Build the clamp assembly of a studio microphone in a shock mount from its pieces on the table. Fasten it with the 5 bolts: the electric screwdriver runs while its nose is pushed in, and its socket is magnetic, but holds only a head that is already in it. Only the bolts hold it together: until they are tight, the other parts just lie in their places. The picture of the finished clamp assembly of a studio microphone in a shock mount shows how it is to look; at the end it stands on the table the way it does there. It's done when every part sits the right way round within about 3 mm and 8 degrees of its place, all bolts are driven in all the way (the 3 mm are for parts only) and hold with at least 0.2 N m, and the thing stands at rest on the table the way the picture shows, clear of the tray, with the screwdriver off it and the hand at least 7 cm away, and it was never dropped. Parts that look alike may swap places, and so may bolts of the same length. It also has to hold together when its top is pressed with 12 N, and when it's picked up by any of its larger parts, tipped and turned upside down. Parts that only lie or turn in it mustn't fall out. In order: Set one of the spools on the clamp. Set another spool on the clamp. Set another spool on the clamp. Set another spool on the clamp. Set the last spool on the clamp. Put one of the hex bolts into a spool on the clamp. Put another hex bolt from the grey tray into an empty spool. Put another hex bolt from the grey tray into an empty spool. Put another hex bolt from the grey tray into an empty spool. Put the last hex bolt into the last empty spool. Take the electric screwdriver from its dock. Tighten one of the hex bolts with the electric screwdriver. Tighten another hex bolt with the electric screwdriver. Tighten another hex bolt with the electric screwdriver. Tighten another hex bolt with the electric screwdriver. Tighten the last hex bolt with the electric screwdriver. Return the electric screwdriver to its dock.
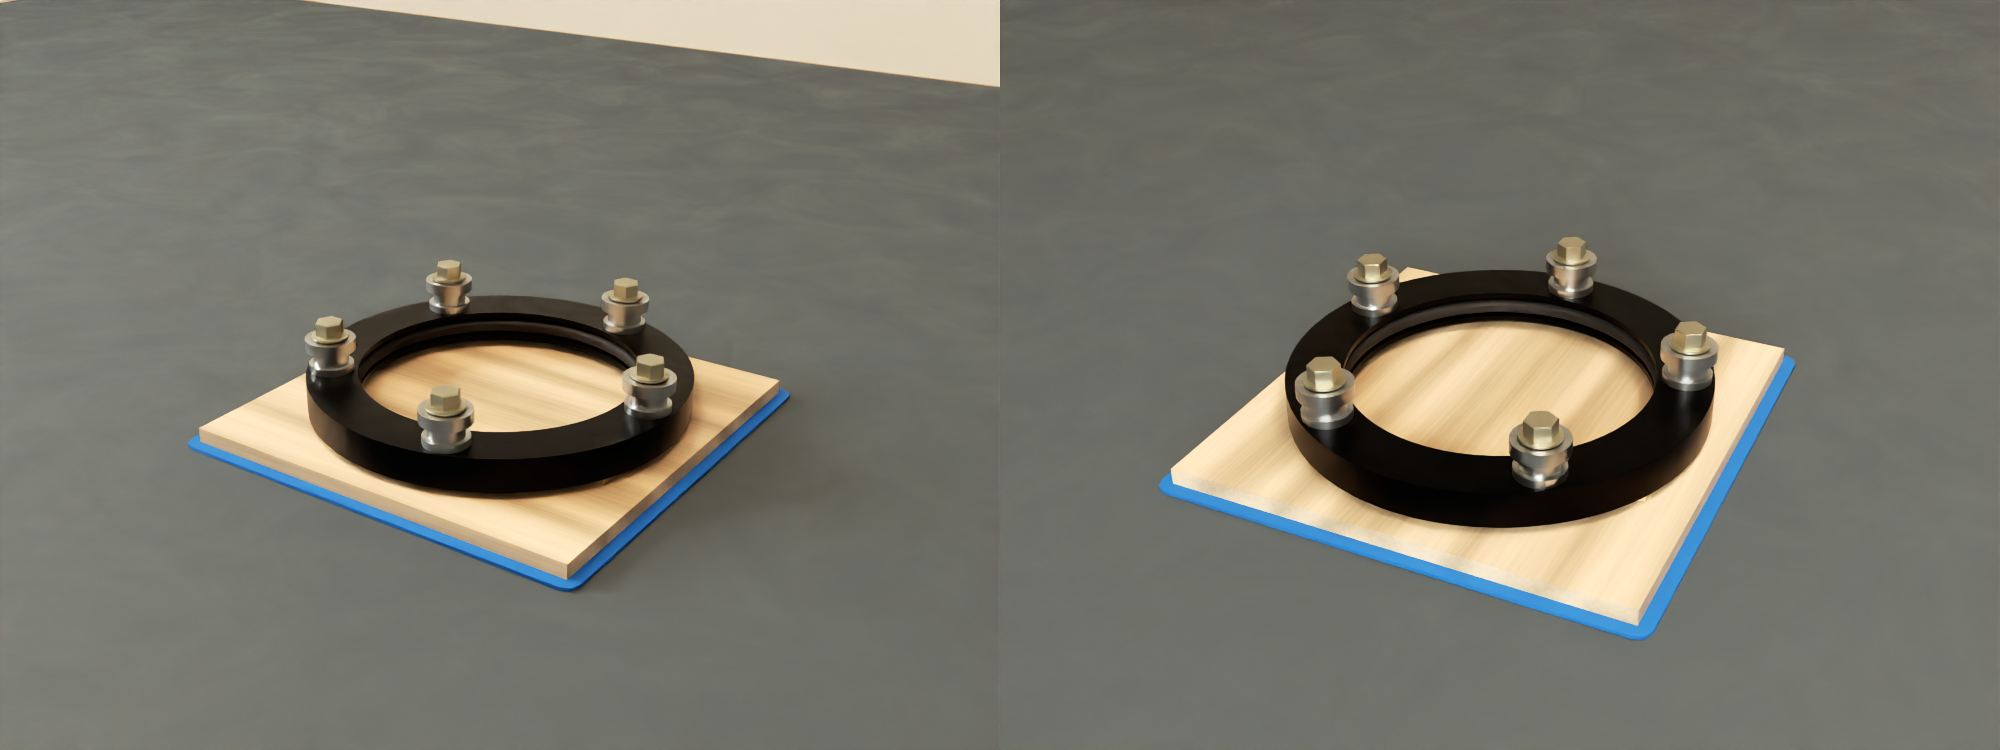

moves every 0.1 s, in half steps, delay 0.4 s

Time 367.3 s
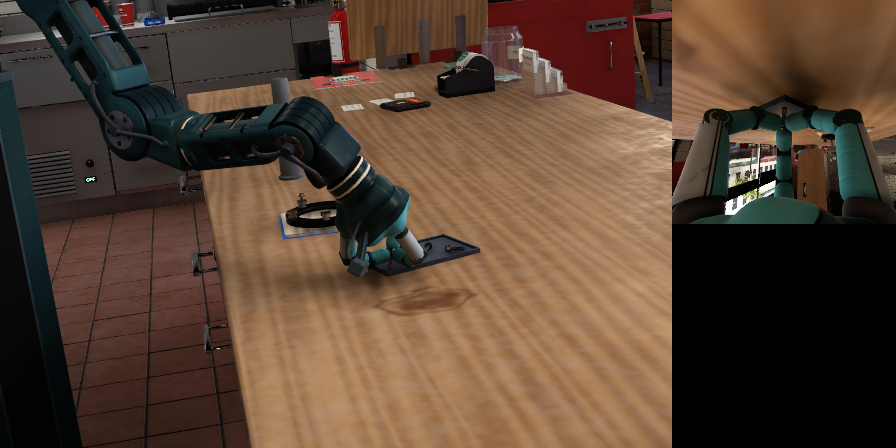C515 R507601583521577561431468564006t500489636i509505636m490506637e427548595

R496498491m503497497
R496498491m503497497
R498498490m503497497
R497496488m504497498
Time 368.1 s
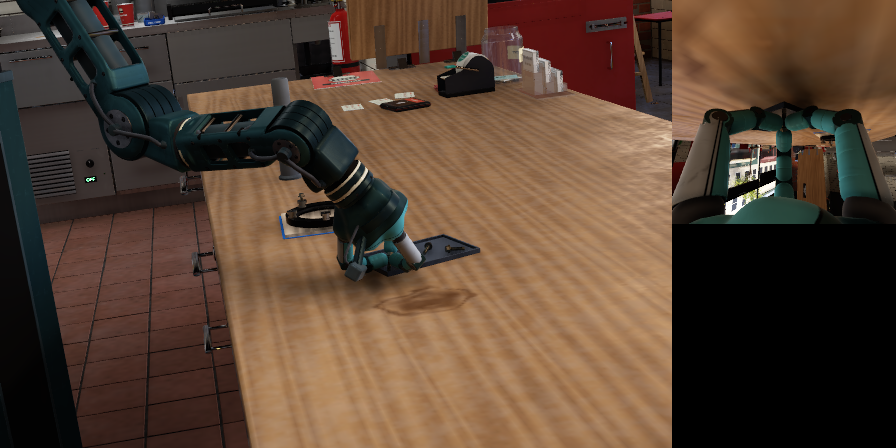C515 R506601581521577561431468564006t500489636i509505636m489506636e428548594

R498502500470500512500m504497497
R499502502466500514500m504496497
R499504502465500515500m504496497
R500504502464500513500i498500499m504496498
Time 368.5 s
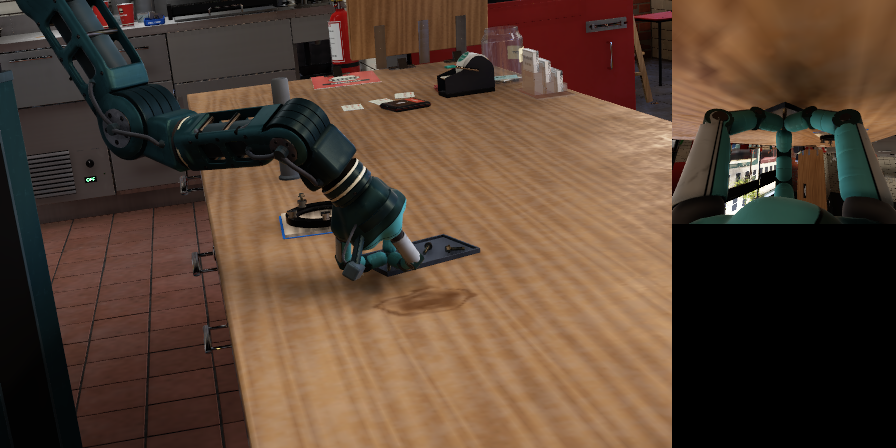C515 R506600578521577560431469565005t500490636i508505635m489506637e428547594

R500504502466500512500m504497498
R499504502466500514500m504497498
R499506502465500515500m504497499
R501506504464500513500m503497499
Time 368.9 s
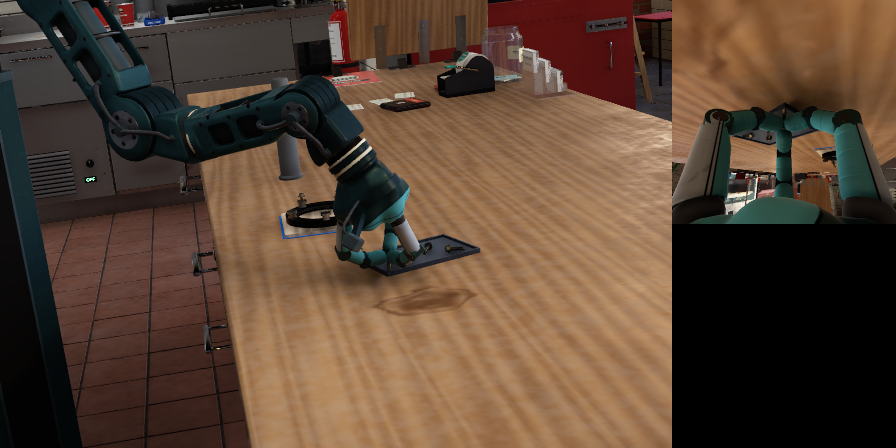C515 R505600578514591539433479571006t500490635i509505636m489506636e428549599

R501504504470500512500i498500499m502498499
R500504502483500506500t500501500i499500500m499500500
R500504502494500501500m500500501
Rt500502499i497498498m502499500
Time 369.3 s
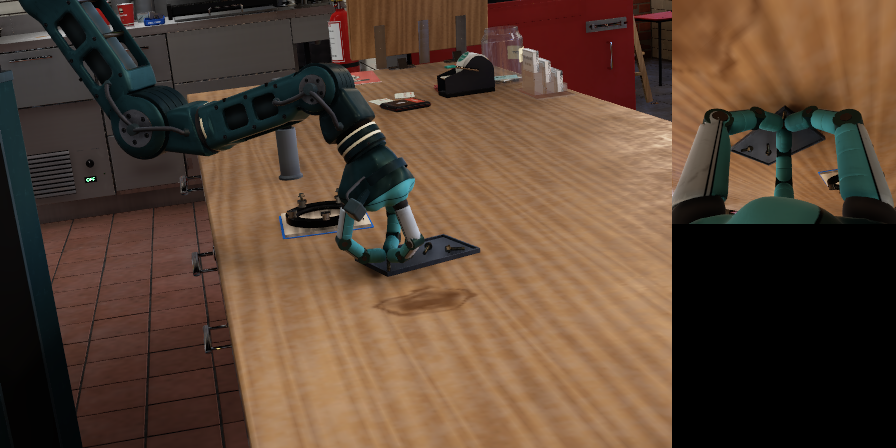C515 R505600577505599514435493575005t500489636i509505636m490506635e430550605

hold
hold
hold
hold
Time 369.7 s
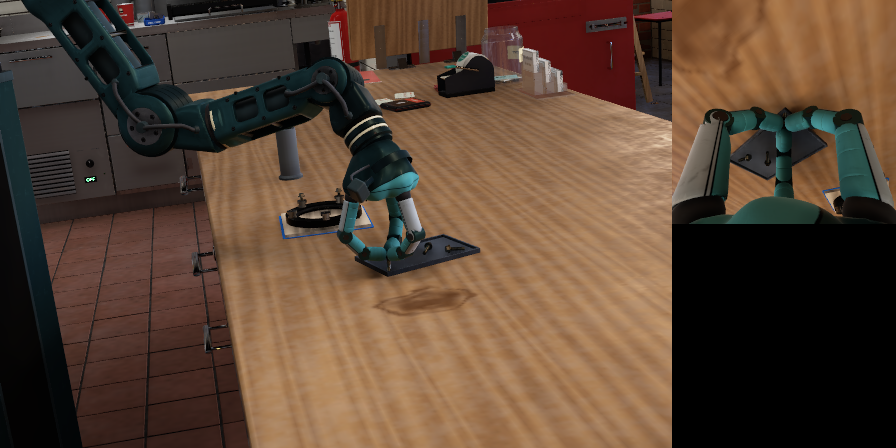C515 R505600577501600500435500576005t500490636i509505636m491505635e430550609

hold
hold
hold
hold
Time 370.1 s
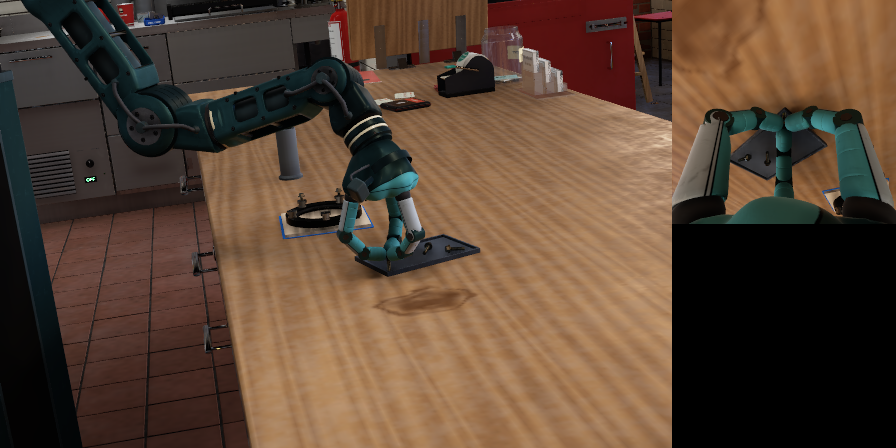C515 R505600577501600500435500576004t500490636i509505636m491505635e430550609

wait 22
Rm502500500
R500500500
R498488500
R497468503500498500500
R493446512500496500500
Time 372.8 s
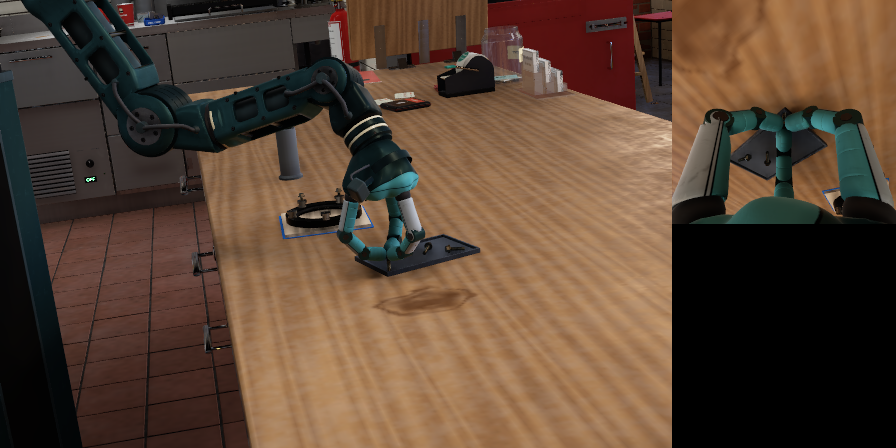C515 R505600577501600500435500576004t500490636i509505636m491505635e430550609

R485440530500490502500
R472456561500480502500
R462474581500472500500
R458482591500470500500
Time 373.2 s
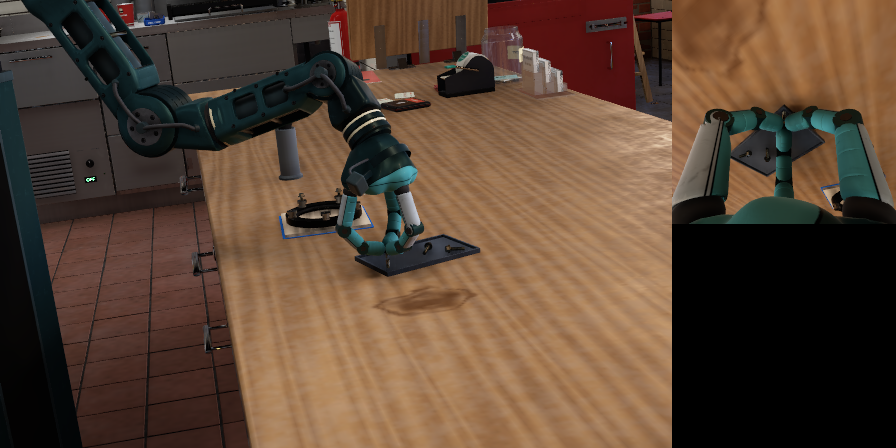C515 R505598577500600500435500576004t500490636i509505636m491505635e430550609

R458484591500470502500
R458488591500468502500
R456492591502468501500
R456496591502470501500
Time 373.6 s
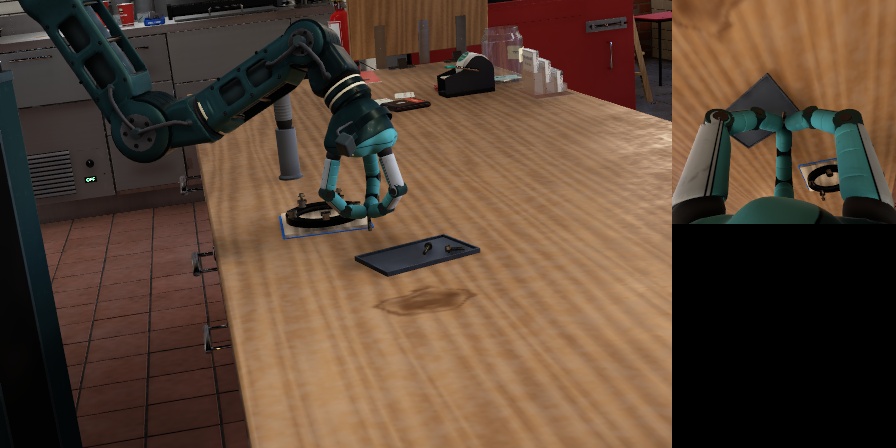C515 R499587589501600500425501566004t500490636i509505636m491505635e425553613

R458498589500470502500i496499497
R457502587500470502500
R458506589502470500500
R458508589502468500500m502500500
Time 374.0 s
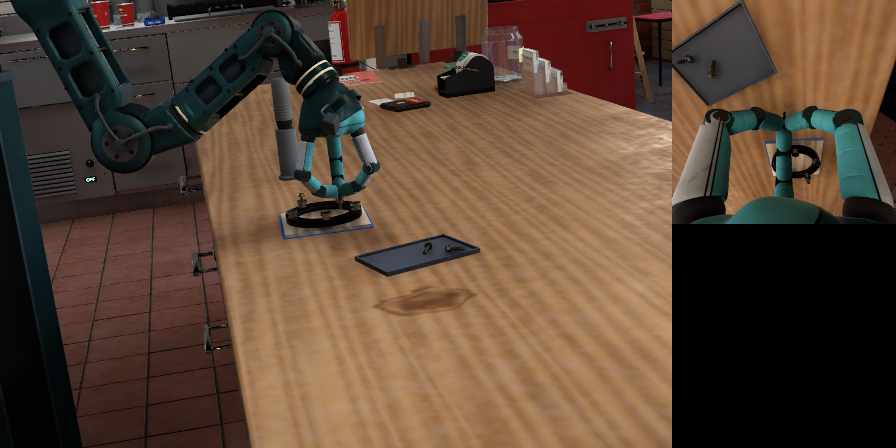C515 R489584609500600499411501546004t500490636i509505636m491505635e415557619

R459508584502470501500m502500500
R464512579502474501500m502500500
R470518563502478501500m502500499
R482526535m502500499
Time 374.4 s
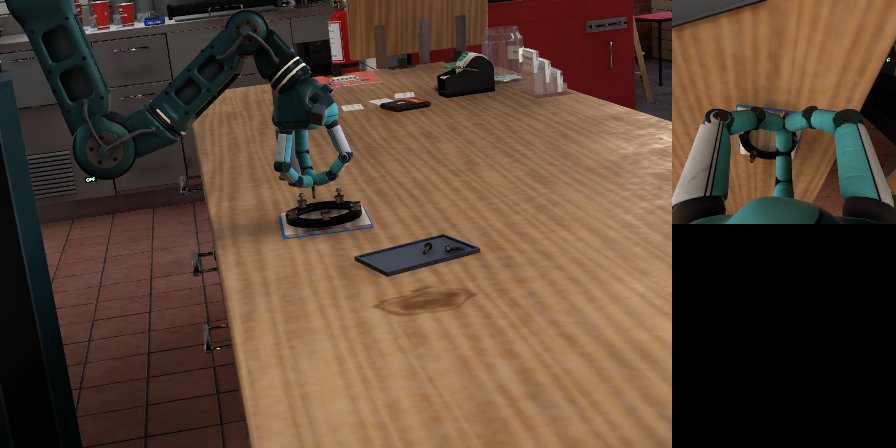C515 R480584629501600499403501525004t500490636i509505636m491505635e406559623

R493530514500496500500m502500500
R499526504500498500500m502500500
R500518500m502500500
R500510498502500500500m502500500
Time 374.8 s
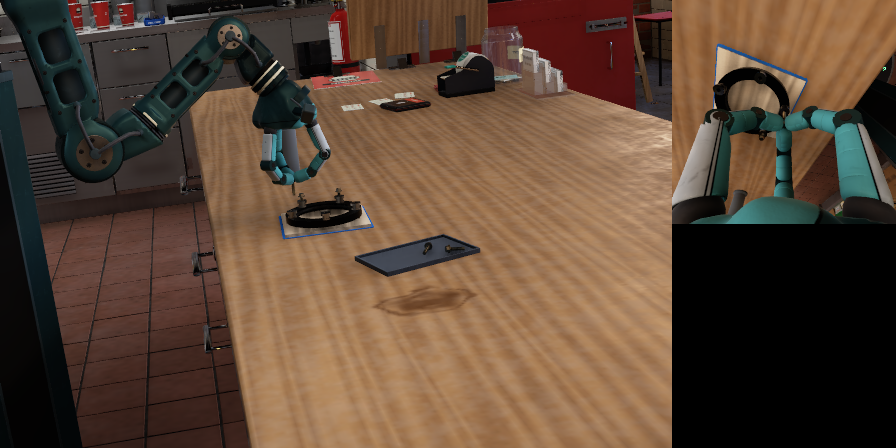C515 R472587646500600500400500504004t500490636i509505636m491505635e400560624

R500502500m502500500
Rm502500500
Rm502500500
Rm502500500
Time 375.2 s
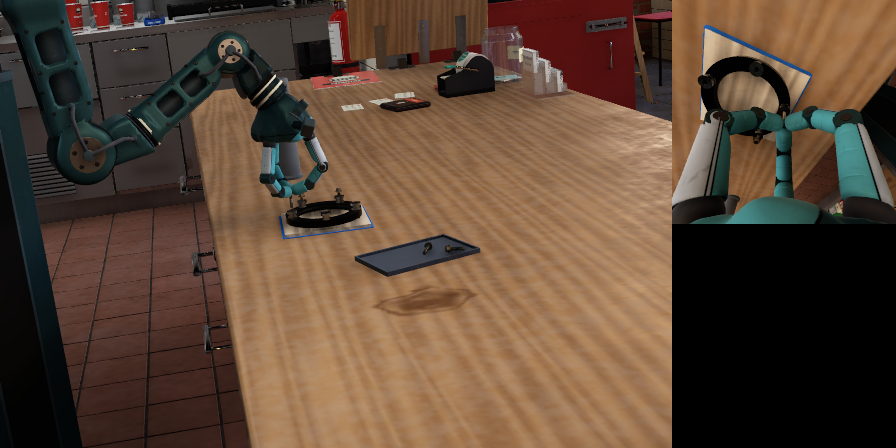C515 R471592648500600499400500502004t500490636i509505636m491505635e398560623

Rm502500500
Rm502500500
Rm502500500
Rm502500500
Rm502500500
Rm502500500
Rm502500500
Rm502500500
Rt500501499m502500500
Rm502500500
Rm502500500
Rm502500500
Rm502500500
Ri496498497m502500500
Ri496498497m502500500
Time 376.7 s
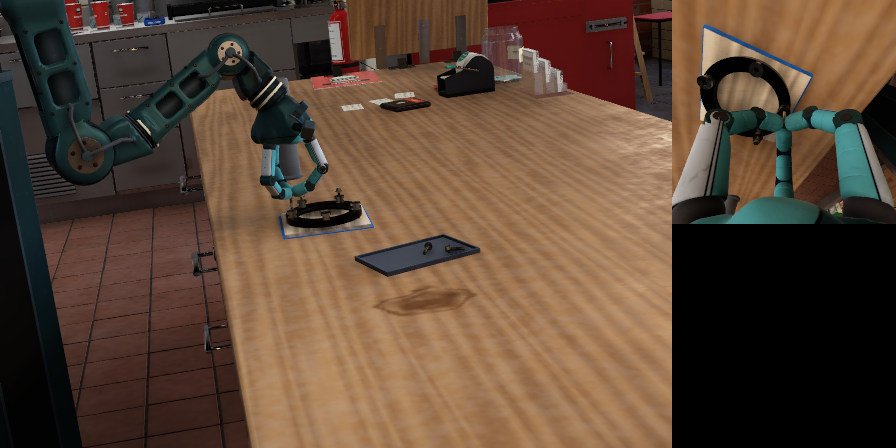C515 R471592648500600500400500502004t500490636i509505636m491505635e397560623

Ri496498497m502500500
Rm502500499
Rm502500499
Rm502500499
Rm502500500
Rm502500500
Rm502500500
Rm502500500
Rm502500500
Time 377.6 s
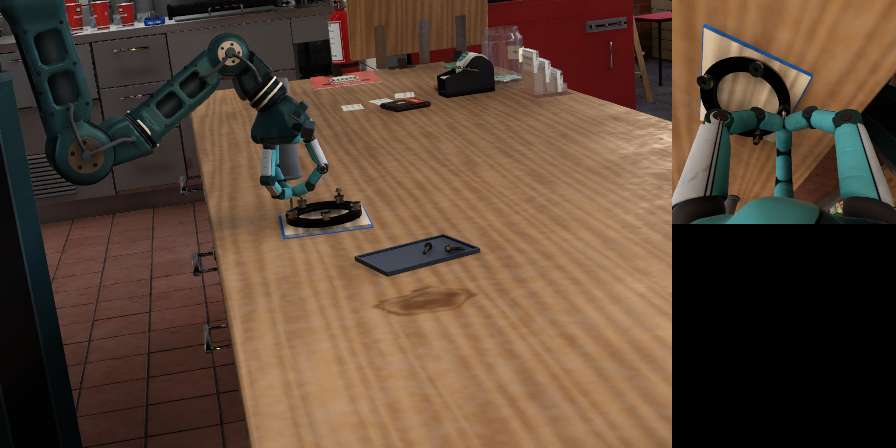C515 R471592648500600500400500502004t500490636i509505636m491505635e397560623

Rm502500499
Rm502500499
Rm502500500
Rm502500500
Rm502500500
Rm502500499
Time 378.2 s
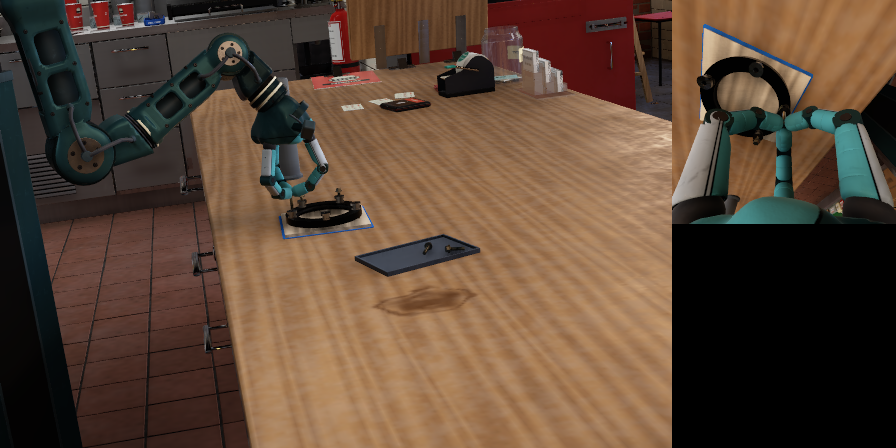C515 R471592648500600500400500502004t500490636i509505636m491505635e397560623

Rm502500499
Rm502500500
Rm502500500
Rm502500500
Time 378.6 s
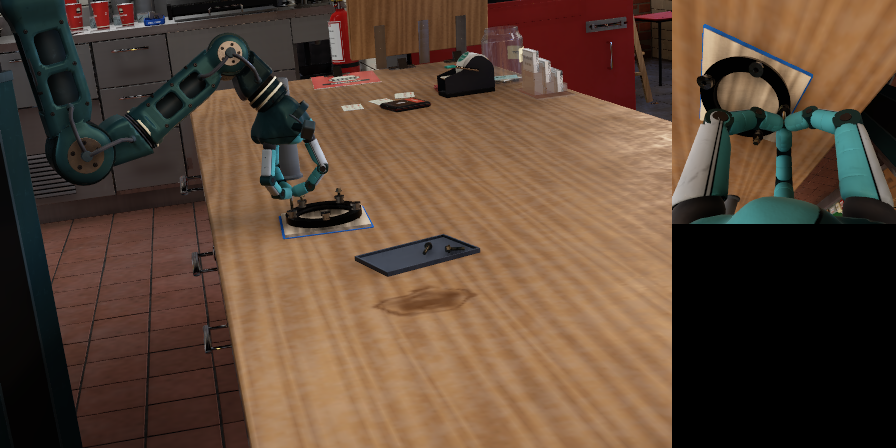C515 R471592648500600500400500502004t500490636i509505636m491505635e397560623

R499502502m502500499
Rm502500499
R498502500m502500500
R500504500m502500500
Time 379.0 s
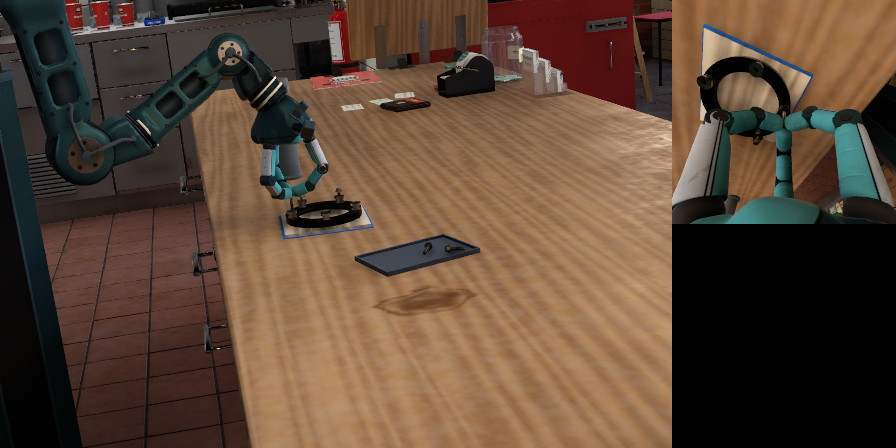C515 R471592648500600500400500502004t500490636i509505636m491505635e397560623

Rm502500500
R500504500i496498496m502500499
R500504500i496498496m502500499
Rm502500500
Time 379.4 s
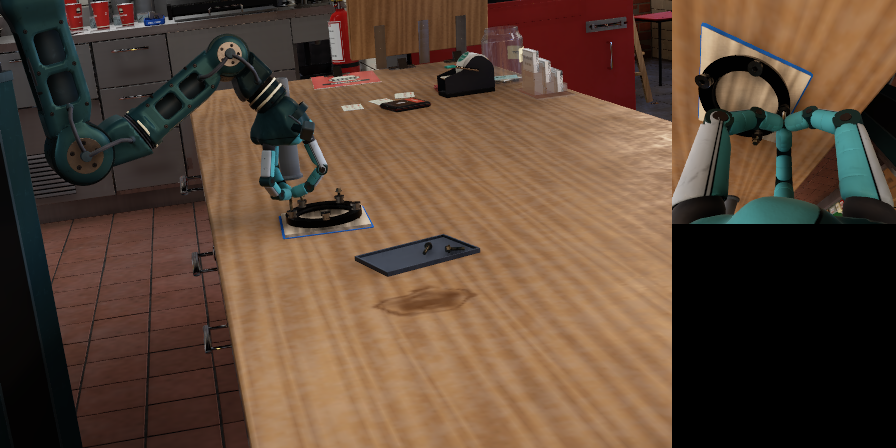C515 R470593648500600500400500502004t500490636i509505636m491505635e397560623

Rm502500500
Rm502500500
Rm502500500
Rm502500500
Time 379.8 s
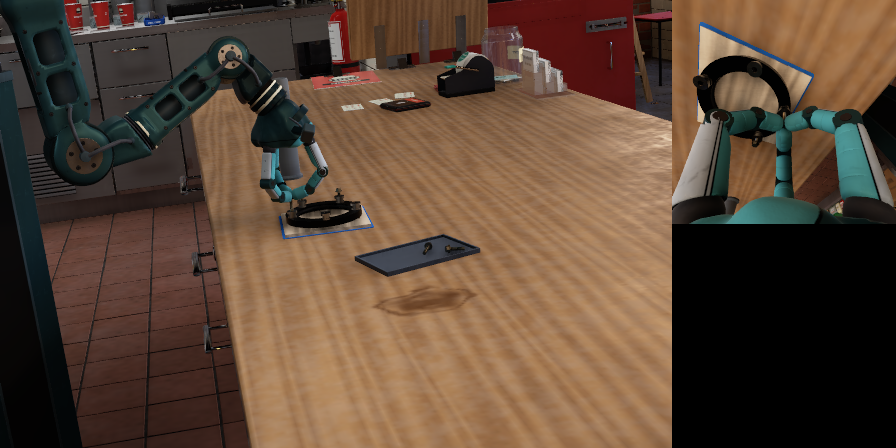C515 R470594648500600500400500502004t500490636i509505636m491505635e397560623

Rm502500500
Rm502500500
Rm502500500
Rm502500500
Rm502500500
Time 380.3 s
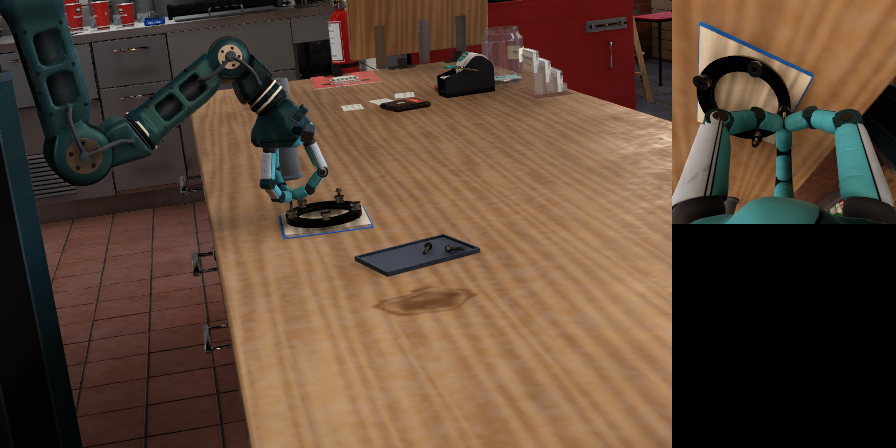C515 R470594648500600500400500502004t500490636i509505636m491505635e397560623

Rm502500500
Rm502500500
Rm502500500
Rm502500500
Rm502500500
Rm502500500
Rm502500500
Rm502500500
Rm502500500
Rm502500500
Rm502500500
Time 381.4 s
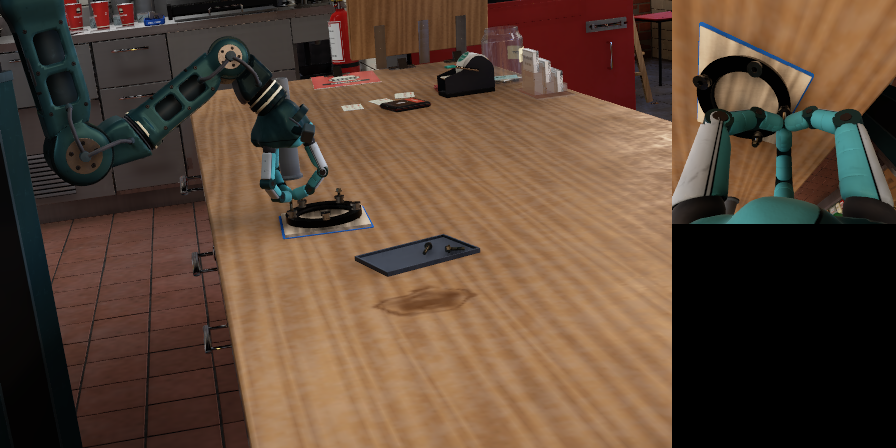C515 R470594648500600500400500502004t500490636i509505636m491505635e397560623

Rm502500500
Rm502500500
Rm502500500
R500502500502500500500m502500500
R500506498504500499500m502500500
R499508496506500499500m502500500
R499508496503500497500m502500500
R500506498501500498500t500501500m502500500
R500506500502500500500t500502499i498499499m502499499
R500506500
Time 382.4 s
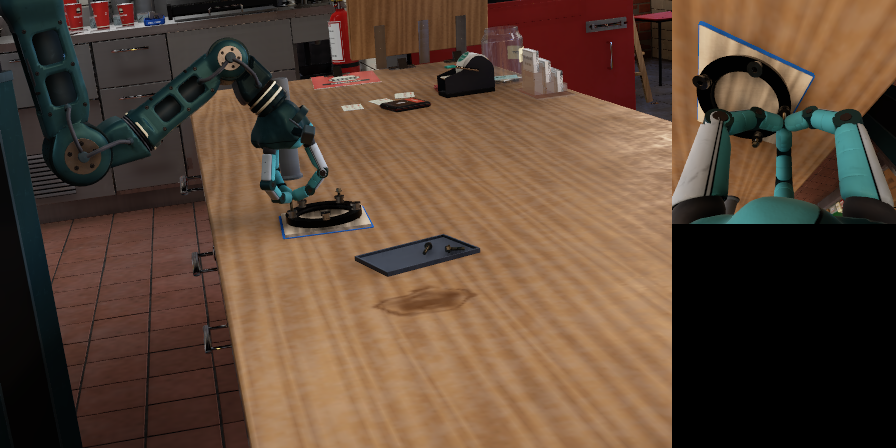C515 R470594648501600502400501502004t500490636i509505636m491505635e396560623

R498506500
R498508500i498499500
hold
Rt500501500i499500500m501500500
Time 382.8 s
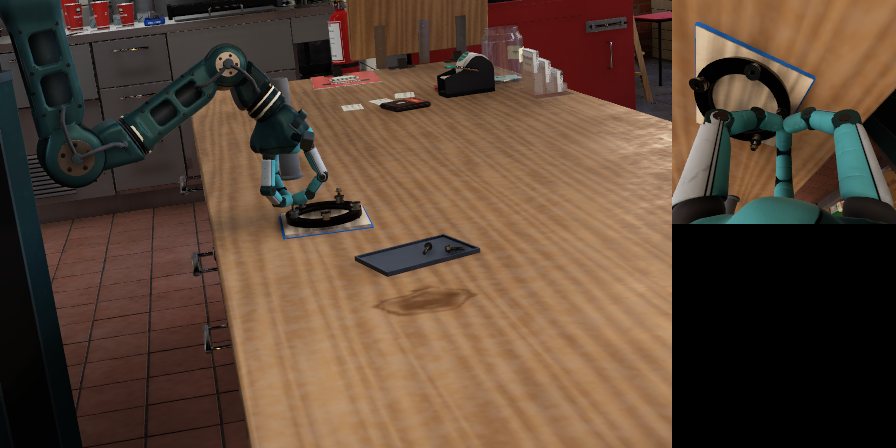C515 R470596647502600504400502502002t500490636i507504634m492505635e394561622

Rt500500501i501500500m500500501
R500508500t500499500m499501500
Rt500498500i502501500m498501500
R498508499t500497500i503502500m497502500
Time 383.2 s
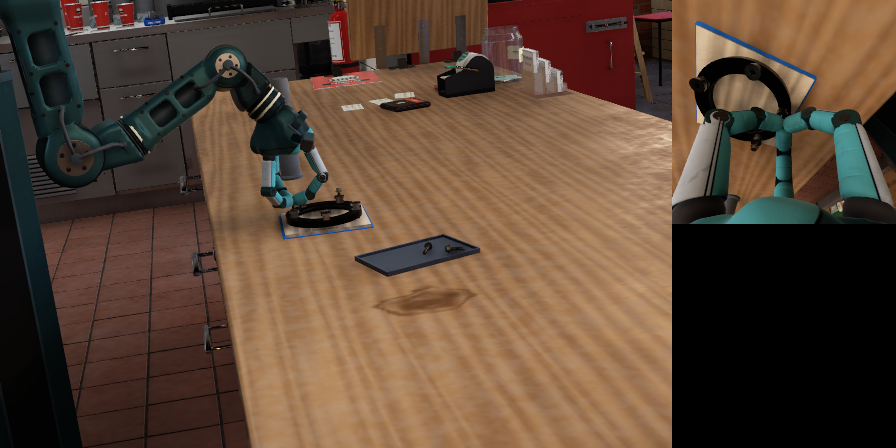C515 R470596648502600504400502502002t500490636i507504634m492505635e394561622

Rt500495501i504502501m496502501
Rt500494501i507504503m493504503
Ri508504504m492504504
Rm493504504
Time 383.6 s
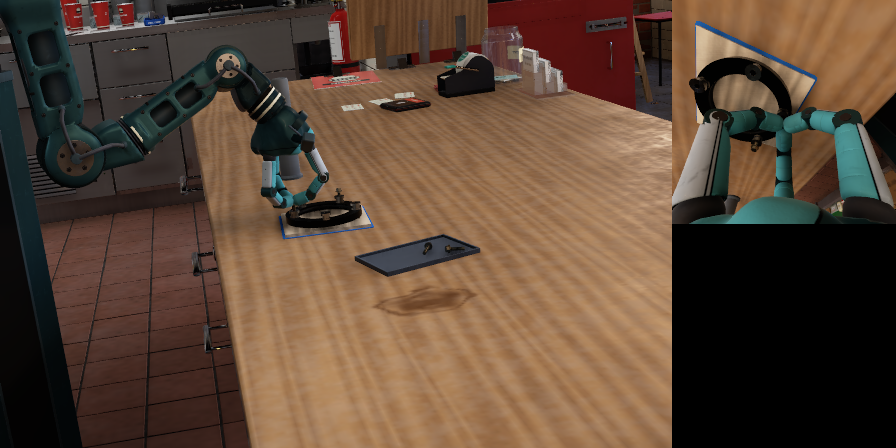C515 R471596648502600504400502502003t500490635i508504634m492505634e394561622

Ri501501501m494503504
Rm499501502
Rm502499500
Rt500501500m503498499
